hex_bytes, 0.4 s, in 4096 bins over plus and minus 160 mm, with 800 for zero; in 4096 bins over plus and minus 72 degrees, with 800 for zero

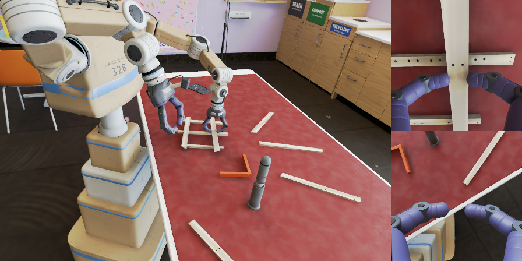R -24 410 617, 41 91 -10, -30 3 -95, 18, tips 0 -18 130, 0 17 131. L 138 738 1092, 0 100 -1, 100 0 2, 18, tips 0 20 130, 0 -16 131. Base. Camera 758, 3 56 83, 100 -6 0

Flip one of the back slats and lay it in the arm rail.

800800800800800800DB38008008008008008008008058258018017F8F88800800800800800800800800800
